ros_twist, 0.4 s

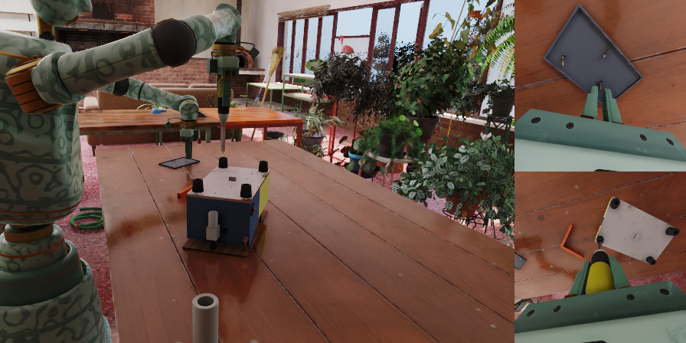R 539 -169 327, 0 0 -100, 0 -100 0, 33. L 567 358 32, 0 0 -100, 45 89 0, 11. Base. Camera 182 -1217 459, 39 87 -29, 92 -40 4

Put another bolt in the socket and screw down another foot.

right_twist: {linear: {x: 0.000, y: 0.000, z: 0.000}, angular: {x: 0.00, y: 0.00, z: 0.00}}
right_gripper: {position: 0.022}
left_twist: {linear: {x: 0.000, y: 0.000, z: -0.008}, angular: {x: 0.00, y: 0.01, z: 0.01}}
left_gripper: {position: 0.011}
cmd_vel: {linear: {x: 0.000, y: 0.000}, angular: {z: 0.000}}
